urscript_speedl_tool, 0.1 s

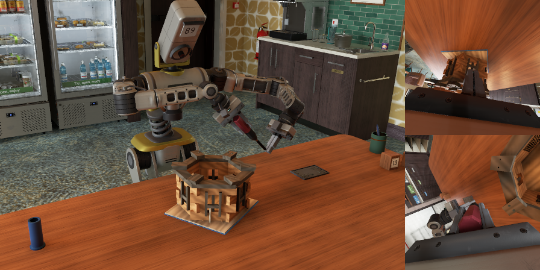R 166 530 1540, 68 72 14, -69 69 -21, 30. L 275 651 1625, -53 76 -39, 59 0 -81, 2. Base. Camera 827, 0 34 94, 100 -1 0

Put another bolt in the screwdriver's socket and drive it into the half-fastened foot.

speedl(in_tool([0.000, -0.003, 0.000, -0.22, -0.01, 0.57]), a=5) # right
rq_move(255) # right
speedl(in_tool([-0.010, 0.001, 0.008, 0.00, 0.00, 0.00]), a=5) # left
rq_move(255) # left
set_base([0.000, 0.000, 0.00])
